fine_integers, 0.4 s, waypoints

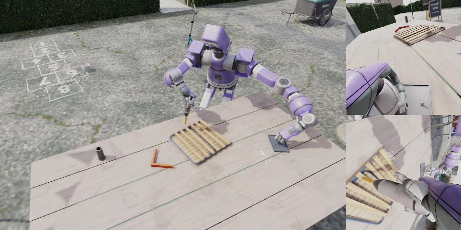R 656 -26 222, 74 25 -63, -56 75 -36, 0, tips 70 93 79, 21 38 85, 5 39 74, -12 43 47. L 466 539 26, -19 -24 -95, -77 64 0, 0, tips 18 -41 105, 19 -54 107, 6 -44 67, -10 -42 59. Base. Camera 1641 343 1063, -69 -33 -64, -42 91 -1
65577,-2636,22168,-8836,20680,-879,0,7038,9293,7886,2106,3823,8461,457,3874,7357,-1246,4259,4712,46648,53886,2643,12204,-25848,1925,0,1791,-4088,10541,1891,-5436,10692,633,-4369,6652,-1017,-4197,5918,0,0,0

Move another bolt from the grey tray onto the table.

65503,-2641,22266,-8865,20735,-890,0,6461,9543,8065,2101,3654,7908,490,3907,6696,-1314,4532,4636,46624,53909,2906,12195,-25846,1953,0,1798,-4168,10461,1906,-5334,10632,631,-4429,6786,-1016,-4095,5988,5,0,1
